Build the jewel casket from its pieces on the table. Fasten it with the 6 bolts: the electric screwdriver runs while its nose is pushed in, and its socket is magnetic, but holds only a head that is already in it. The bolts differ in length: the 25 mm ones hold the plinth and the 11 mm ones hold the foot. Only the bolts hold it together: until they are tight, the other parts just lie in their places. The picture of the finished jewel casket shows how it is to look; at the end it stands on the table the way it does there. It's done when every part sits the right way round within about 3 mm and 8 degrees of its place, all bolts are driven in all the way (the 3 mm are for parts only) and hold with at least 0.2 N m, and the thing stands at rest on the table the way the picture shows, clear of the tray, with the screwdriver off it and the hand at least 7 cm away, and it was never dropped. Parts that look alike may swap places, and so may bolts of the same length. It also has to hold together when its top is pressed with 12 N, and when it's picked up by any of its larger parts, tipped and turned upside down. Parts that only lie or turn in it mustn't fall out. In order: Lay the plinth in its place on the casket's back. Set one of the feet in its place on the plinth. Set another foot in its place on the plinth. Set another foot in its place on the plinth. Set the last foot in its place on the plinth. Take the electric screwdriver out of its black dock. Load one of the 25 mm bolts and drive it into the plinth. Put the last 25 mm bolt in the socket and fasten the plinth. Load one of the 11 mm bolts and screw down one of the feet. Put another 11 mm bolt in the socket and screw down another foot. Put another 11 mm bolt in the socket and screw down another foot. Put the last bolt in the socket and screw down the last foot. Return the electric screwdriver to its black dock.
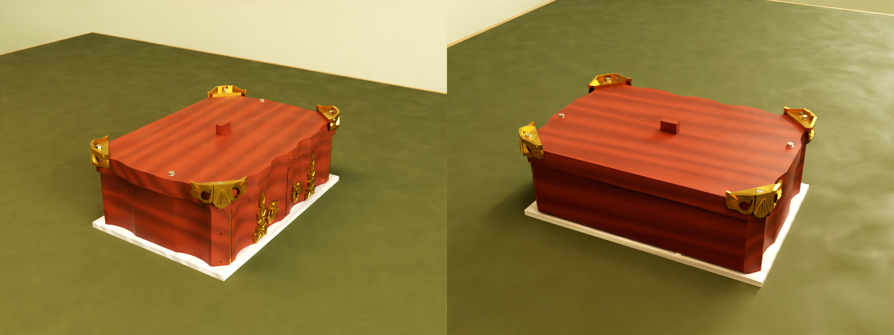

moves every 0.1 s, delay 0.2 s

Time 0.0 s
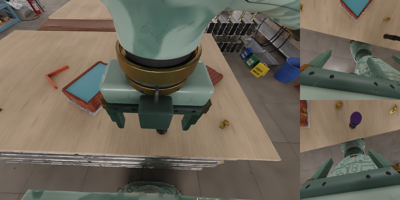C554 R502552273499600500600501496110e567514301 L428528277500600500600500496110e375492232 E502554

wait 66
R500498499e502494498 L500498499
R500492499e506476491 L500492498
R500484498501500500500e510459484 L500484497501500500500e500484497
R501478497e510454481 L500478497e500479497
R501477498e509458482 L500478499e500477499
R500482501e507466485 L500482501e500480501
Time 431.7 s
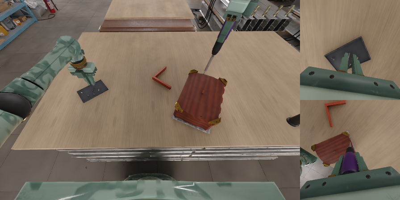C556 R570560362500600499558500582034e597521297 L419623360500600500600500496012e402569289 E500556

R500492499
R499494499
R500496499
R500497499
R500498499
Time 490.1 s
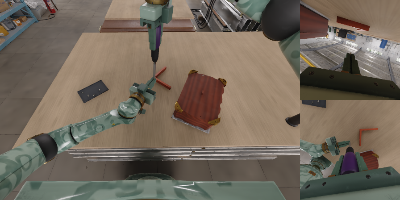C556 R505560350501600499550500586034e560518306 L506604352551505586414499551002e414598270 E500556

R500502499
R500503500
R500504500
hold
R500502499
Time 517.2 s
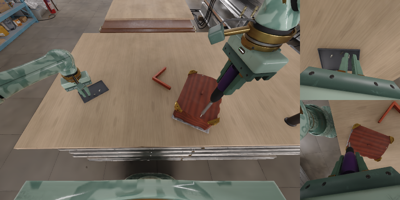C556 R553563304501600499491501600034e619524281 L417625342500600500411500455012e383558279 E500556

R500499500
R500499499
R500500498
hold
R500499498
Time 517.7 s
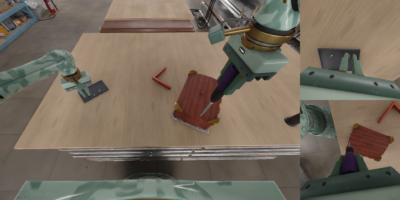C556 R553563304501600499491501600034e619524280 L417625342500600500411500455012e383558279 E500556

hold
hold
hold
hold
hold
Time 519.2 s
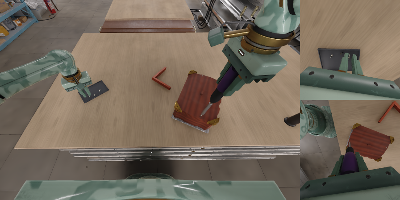C556 R553564304501600500491500600034e619521279 L417625342500600500411500455012e383558279 E500556

hold
hold
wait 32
R500500499
R500502499
R500503499
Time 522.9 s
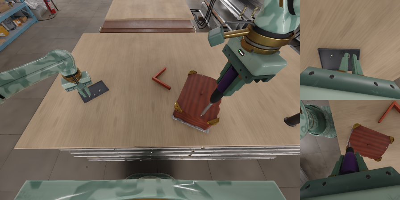C556 R553564304501600500491500600034e619521279 L417625342500600500411500455012e383558279 E500556

R500503500
R500503500
R500503499
R500503499
R500503499
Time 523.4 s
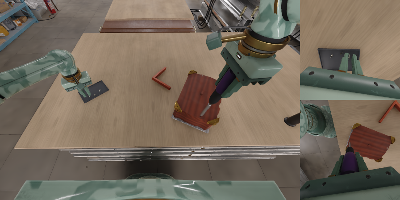C556 R553566304501600500491500600034e620523279 L417625342500600500411500455012e383558279 E500556

R500503499
R500502499
R500503499
hold
hold
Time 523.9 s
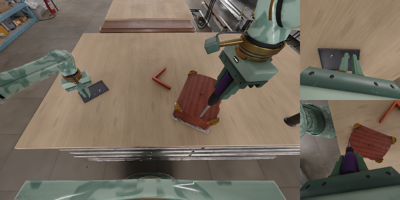C556 R553568304501600500491500600034e620524279 L417625342500600500411500455012e383558279 E500556

R501502499
R501503499
hold
hold
R500503499
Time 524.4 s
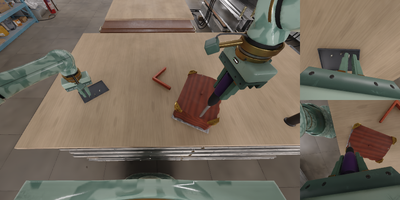C556 R553569304500600500491500600034e620524279 L417625342500600500411500455012e383558279 E500556

hold
hold
hold
R500503500
hold
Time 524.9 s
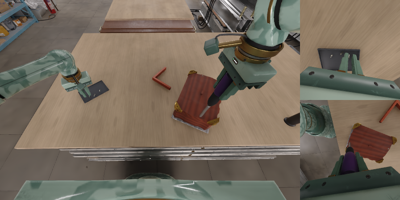C556 R553569304501600500491500600034e620524279 L417625342500600500411500455012e383558279 E500556

hold
R501503499
hold
hold
R500503499
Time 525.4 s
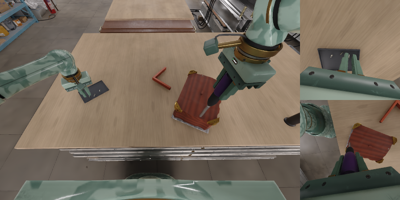C556 R553569304501600500491500600034e620525280 L417625342500600500411500455012e383558279 E500556

hold
hold
hold
hold
R500503499
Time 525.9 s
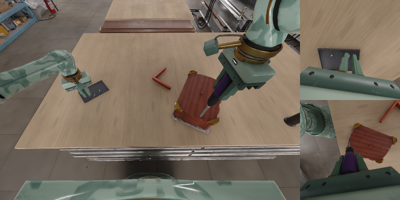C556 R553569304501600500491500600034e620525280 L417625342500600500411500455012e383558279 E500556

hold
hold
R501503499
hold
R500503499
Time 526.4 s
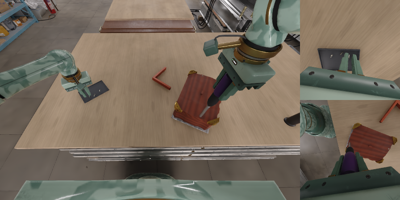C556 R553570304501600500491500600034e620525279 L417625342500600500411500455012e383558279 E500556

hold
hold
R501503499
hold
hold
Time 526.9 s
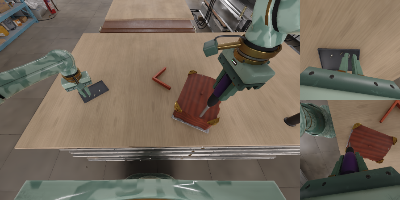C556 R553570304501600500491500600034e620525279 L417625342500600500411500455012e383558279 E500556

R500503500
hold
hold
R500503499
hold
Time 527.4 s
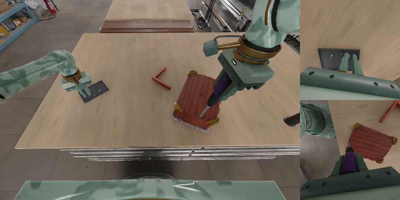C556 R553570304501600500491500600034e620525280 L417625342500600500411500455012e383558279 E500556

hold
R501503499
hold
hold
hold
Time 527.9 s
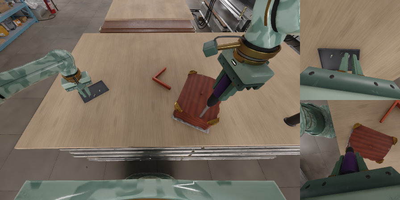C556 R553570304501600500491500600034e620525279 L417625342500600500411500455012e383558279 E500556

R500503500
hold
R500503499
hold
R501503499
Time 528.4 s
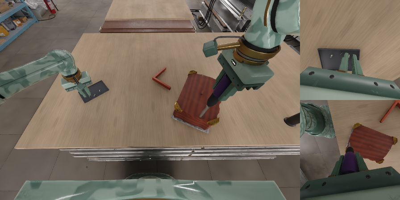C556 R553570304501600500491500600034e620525280 L417625342500600500411500455012e383558279 E500556

hold
hold
hold
R500503499
hold
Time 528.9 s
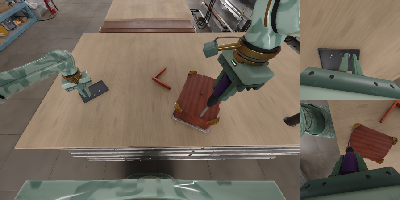C556 R553570304500600500491500600034e620525279 L417625342500600500411500455012e383558279 E500556

hold
hold
hold
R500503500
hold
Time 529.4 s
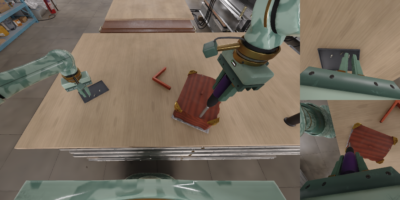C556 R553570304501600500491500600034e620525280 L417625342500600500411500455012e383558279 E500556

R501503499
R501503499
hold
hold
hold
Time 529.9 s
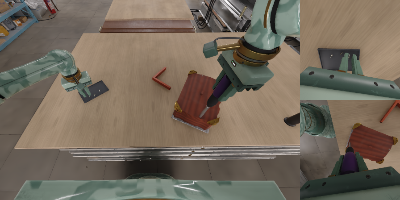C556 R553571304500600500491500600034e620525279 L417625342500600500411500455012e383558279 E500556

hold
R500504499
hold
hold
R501502499
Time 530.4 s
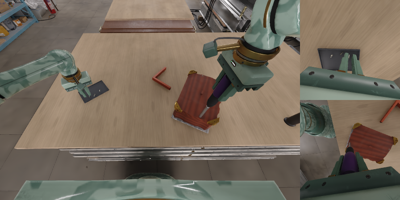C556 R553571304501600500491500600034e620526280 L417625342500600500411500455012e383558279 E500556

R501503499
hold
hold
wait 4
Re499481496
hold
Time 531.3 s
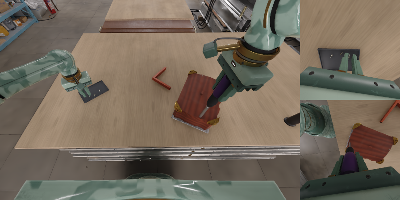C556 R553571304501600500491500600034e620526279 L417625342500600500411500455012e383558279 E500556

R501503500499500499500
hold
R501503499
hold
hold
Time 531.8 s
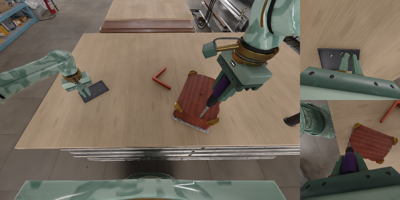C556 R553571304501600500491500600034e620521278 L417625342500600500411500455012e383558279 E500556

hold
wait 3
R501502500
R501501500
R501500500
R501498499
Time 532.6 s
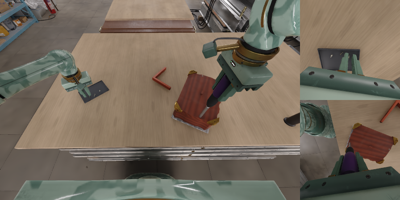C556 R553571304501600500491500600034e620521278 L417625342500600500411500455012e383558279 E500556

R501497499
R501497499
R500496499
R500495499
R500494499
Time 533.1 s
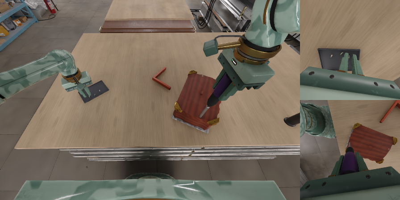C556 R553570304500600500491500600034e620520278 L417625342500600500411500455012e383558279 E500556

R499493500
R499491500
R500488499
R501486499
R501486498
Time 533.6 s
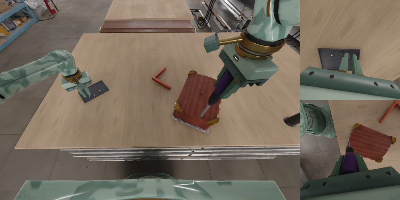C556 R553566304501600499491501600034e619517278 L417625342500600500411500455012e383558279 E500556

R500488498
R499491499
R499494500
hold
hold
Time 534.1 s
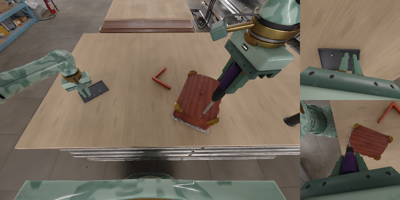C556 R553561303501600499491501600034e619514277 L417625342500600500411500455012e383558279 E500556

hold
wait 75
L500500500500499500500
L499502500500497500500
L499504500500496500500
L500505501500496500500
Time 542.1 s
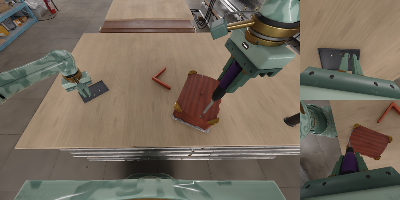C556 R553560304501600499491501600034e619514277 L417626342500600500411500454012e383558279 E500556

L500505501500496500500
L500505501500496500500
L500505501500495500500
L499505501500495500500
L499504501501496499500
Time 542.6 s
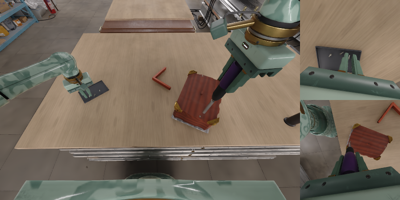C556 R553560304501600499491501600034e619514277 L417629343500600500416500445012e384560280 E500556

L500504501501497499500
L500504500500498500500
L500504500
L499503500
L500502499
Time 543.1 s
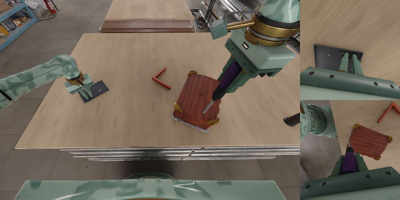C556 R553560304501600499491501600034e619514277 L417632344500600500419500441012e385561280 E500556

L500502499
hold
L501501499
L501501499
hold
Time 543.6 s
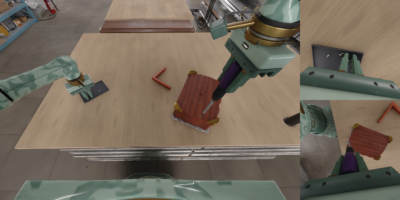C556 R553560304501600499491501600034e619514277 L417633344500600500419500441012e385562280 E500556

L500500500
L501501500
hold
L500500500
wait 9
L500500500500500500496
hold
L500500499
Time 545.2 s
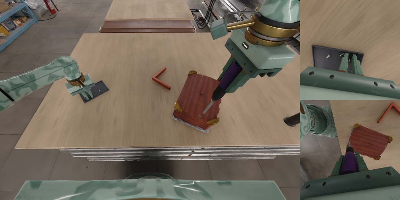C556 R553560304501600499491501600034e619514277 L417633344500600500419500441011e386562280 E500556

hold
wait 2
L500500500500500500504
L499499500500500500504
L498499501500500500497
L498499502
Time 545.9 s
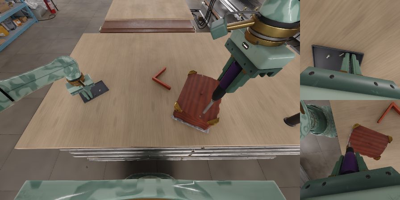C556 R553560304501600499491501600034e619514277 L417633344500600500419500441010e386562280 E500556

L499499502
L499500501
hold
L500500500
L500500500500500500497
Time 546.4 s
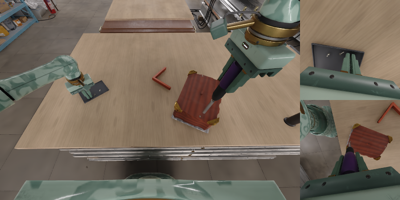C556 R553560304501600499491501600034e619514277 L416633345500600500419500441004e386562281 E500556

hold
hold
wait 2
L500500500500500500504
hold
hold
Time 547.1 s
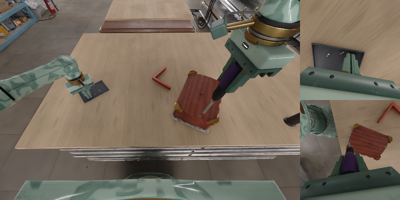C556 R553560304501600499491501600034e619514277 L416633345500600500419500441002e386562281 E500556

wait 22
L500497499501500500500
L501486500502501499500
L504474501503503498500
L514465501509509496500
L524461502516514494500
L530461501519516492500
